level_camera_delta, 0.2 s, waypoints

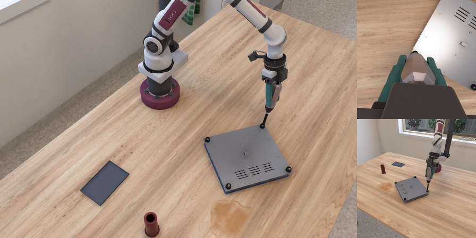R 339 797 741, 17 97 -18, -75 0 -66, 33. Camera 986, 1 77 63, 100 -1 0

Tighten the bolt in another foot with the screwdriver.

R500500500500500500467
